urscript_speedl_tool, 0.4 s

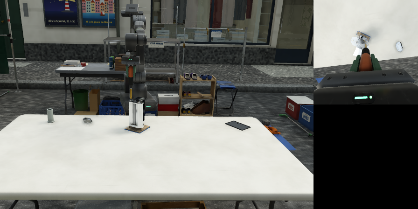R -157 387 1785, 0 100 2, -100 0 2, 30. Base. Camera 1518, 1 31 95, 100 -2 0

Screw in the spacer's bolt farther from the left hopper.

speedl(in_tool([0.001, 0.002, -0.003, 0.00, 0.00, 0.00]), a=5)
rq_move(254)
set_base([0.000, 0.000, 0.000])
